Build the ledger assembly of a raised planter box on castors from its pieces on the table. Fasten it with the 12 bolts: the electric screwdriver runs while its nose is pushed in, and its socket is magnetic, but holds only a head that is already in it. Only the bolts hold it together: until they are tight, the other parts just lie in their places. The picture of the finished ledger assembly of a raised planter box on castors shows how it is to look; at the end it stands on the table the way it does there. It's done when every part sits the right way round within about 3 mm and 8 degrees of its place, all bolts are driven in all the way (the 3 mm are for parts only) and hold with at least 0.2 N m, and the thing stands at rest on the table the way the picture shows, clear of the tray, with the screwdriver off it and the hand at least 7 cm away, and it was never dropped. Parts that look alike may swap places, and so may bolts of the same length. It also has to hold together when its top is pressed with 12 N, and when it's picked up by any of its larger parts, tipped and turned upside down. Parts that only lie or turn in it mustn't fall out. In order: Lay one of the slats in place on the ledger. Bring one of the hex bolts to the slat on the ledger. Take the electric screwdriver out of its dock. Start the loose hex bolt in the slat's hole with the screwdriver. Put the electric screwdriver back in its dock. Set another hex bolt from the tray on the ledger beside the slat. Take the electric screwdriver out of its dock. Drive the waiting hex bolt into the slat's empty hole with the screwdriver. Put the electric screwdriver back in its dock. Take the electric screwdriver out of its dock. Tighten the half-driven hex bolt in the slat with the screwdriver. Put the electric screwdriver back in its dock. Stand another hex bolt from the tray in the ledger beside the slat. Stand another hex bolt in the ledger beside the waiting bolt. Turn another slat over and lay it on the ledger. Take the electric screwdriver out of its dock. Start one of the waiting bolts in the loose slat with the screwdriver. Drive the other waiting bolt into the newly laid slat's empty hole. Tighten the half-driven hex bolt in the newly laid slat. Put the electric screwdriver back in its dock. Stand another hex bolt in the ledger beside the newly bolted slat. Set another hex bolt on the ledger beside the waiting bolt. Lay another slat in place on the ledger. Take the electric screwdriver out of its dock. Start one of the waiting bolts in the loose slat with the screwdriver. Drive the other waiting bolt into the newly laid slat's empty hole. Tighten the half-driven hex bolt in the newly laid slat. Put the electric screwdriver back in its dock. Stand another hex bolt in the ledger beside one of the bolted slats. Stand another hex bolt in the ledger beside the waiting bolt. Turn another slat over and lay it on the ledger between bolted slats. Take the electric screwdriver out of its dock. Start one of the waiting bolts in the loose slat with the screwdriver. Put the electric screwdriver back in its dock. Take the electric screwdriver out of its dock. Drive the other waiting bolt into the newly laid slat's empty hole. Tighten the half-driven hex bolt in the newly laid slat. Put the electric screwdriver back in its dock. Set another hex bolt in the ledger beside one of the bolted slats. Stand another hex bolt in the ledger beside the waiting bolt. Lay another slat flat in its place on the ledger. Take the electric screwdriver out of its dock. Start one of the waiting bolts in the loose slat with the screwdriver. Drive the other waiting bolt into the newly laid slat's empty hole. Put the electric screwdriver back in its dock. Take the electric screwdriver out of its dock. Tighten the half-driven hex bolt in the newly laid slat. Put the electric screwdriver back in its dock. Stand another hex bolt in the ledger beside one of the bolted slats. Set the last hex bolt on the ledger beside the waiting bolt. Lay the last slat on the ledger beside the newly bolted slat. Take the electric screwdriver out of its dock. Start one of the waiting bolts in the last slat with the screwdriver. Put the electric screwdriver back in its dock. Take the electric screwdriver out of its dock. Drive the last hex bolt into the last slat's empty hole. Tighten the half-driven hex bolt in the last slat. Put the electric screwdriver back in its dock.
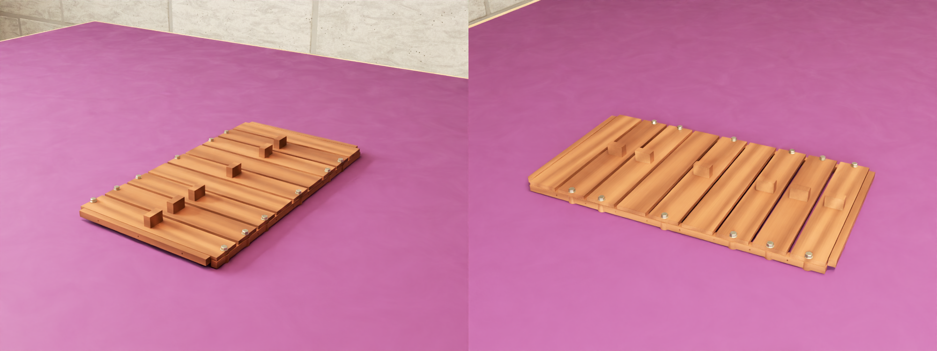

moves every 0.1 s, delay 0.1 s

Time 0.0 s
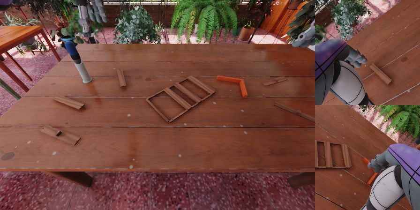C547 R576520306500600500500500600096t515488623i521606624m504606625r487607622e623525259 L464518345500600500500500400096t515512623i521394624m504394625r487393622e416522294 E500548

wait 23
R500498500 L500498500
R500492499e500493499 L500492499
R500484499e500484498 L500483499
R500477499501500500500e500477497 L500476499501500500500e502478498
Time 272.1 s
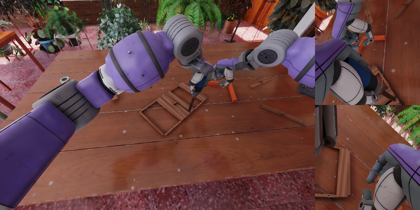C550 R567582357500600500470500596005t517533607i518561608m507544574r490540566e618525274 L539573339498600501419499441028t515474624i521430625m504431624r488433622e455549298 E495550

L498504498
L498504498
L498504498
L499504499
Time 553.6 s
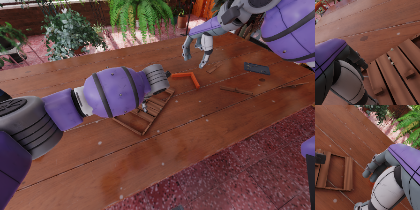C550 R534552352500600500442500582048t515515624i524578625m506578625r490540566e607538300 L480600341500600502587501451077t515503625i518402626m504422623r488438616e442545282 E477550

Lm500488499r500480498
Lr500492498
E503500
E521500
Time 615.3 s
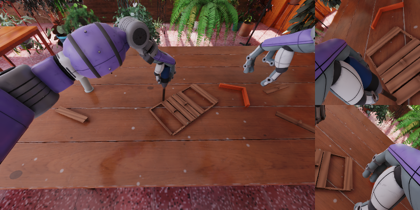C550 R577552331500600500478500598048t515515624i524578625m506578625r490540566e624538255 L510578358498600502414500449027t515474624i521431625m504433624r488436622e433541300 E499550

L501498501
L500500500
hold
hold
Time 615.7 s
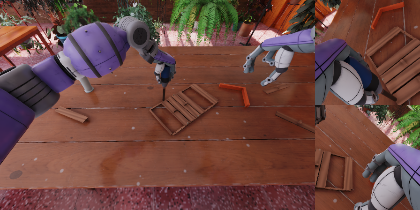C550 R577552331500600500478500598048t515515624i524578625m506578625r490540566e624538255 L510578358498600502414499449027t515474624i521431625m504433624r488436622e433541300 E499550

L500498500
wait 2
Lt503472490
hold
L500498500
L500498501
L501498501
hold
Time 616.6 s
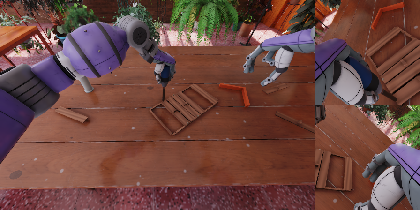C550 R577552331500600500478500598048t515515624i524578625m506578625r490540566e624538255 L510578358498600502414499449027t515474624i521431625m504434624r488436622e433541300 E499550

hold
L500499500
L500500500
L500501500
L500502500
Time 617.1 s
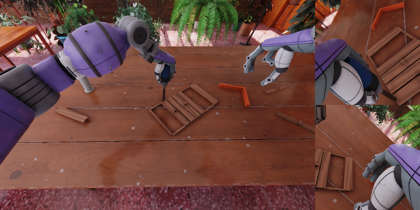C550 R577552331500600500478500598048t515515624i524578625m506578625r490540566e624538255 L510578358498600502414500449027t515474624i521431625m504434624r488436622e433541300 E499550

L500502499
L500499500
L500499500
hold
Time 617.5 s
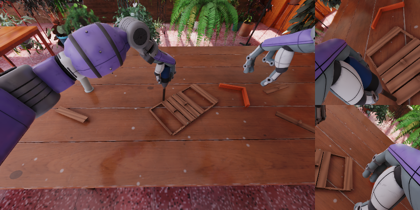C550 R577552331500600500478500598048t515515624i524578625m506578625r490540566e624538255 L510578359498600502414499449027t515474624i521431625m504434624r488436622e433541300 E499550

hold
hold
hold
hold
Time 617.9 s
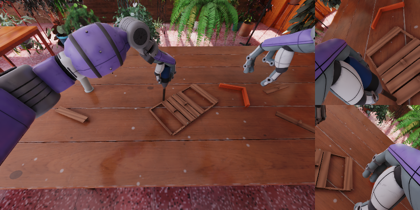C550 R577552331500600500478500598048t515515624i524578625m506578625r490540566e624538255 L510578358498600502414499449027t515474624i521431625m504434624r488436622e433541300 E499550

hold
L500500500
L500502500t504472490
L500504500
L500505500
hold
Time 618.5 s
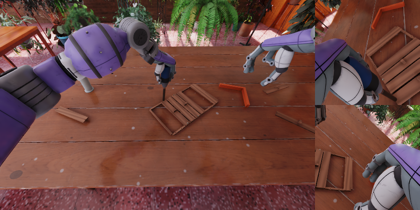C550 R577552331500600500478500598048t515515624i524578625m506578625r490540566e624538255 L510578359498600502414500449027t516474624i521431625m504434624r488436622e433542300 E499550

L500505500
hold
Lt503472490
L499505499
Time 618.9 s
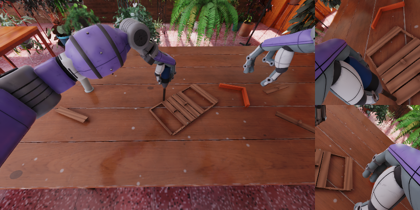C550 R577552331500600500478500598048t515515624i524578625m506578625r490540566e624538255 L510579359498600502414500449027t516474624i521431625m504434624r488436622e433542300 E499550

hold
hold
L500505500
hold
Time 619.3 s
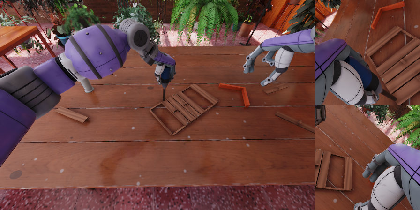C550 R577552331500600500478500598048t515515624i524578625m506578625r490540566e624538255 L510579359499600503414500449027t516474624i521431625m504434624r488436622e433542300 E499550

hold
hold
hold
L499506499
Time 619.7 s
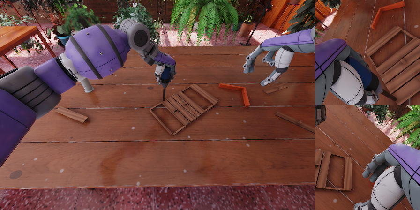C550 R577552331500600500478500598048t515515624i524578625m506578625r490540566e624538255 L510579359498600503414500449027t516474624i521431625m504434624r488436622e433542300 E499550

L499508499
L499510500
L499511500
L499512499
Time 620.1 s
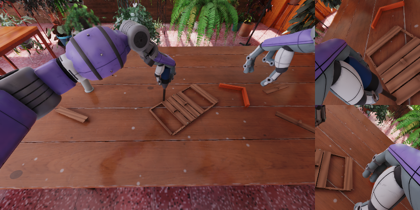C550 R577552331500600500478500598048t515515624i524578625m506578625r490540566e624538255 L510580359499600503414500449026t516474624i521431625m504434624r488436622e433543300 E499550

L499513499m500505498
L499513500
L499514500t503470489i499518495m500504499
hold
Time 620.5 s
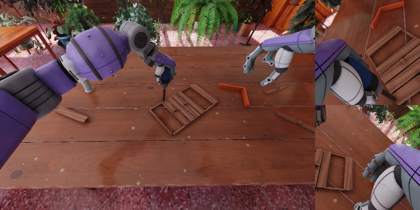C550 R577552331500600500478500598048t515515624i524578625m506578625r490540566e624538255 L511580359499600503414501449026t516474624i521432625m504434623r488436622e433543300 E499550

hold
hold
L499514500
hold
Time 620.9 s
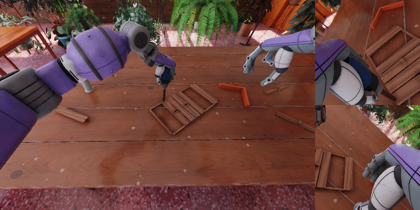C550 R577552331500600500478500598048t515515624i524578625m506578625r490540566e624538255 L511580359499600503414500449026t516474624i520431625m504434624r488436622e433543300 E499550

hold
L498514499
hold
L499515500
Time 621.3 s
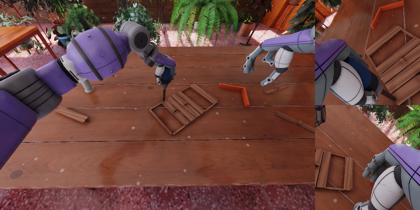C550 R577552331500600500478500598048t515515624i524578625m506578625r490540566e624538255 L511580359499600503414500449026t516474624i520431625m504434624r488436622e434543300 E499550

L499514500
hold
hold
L498515499
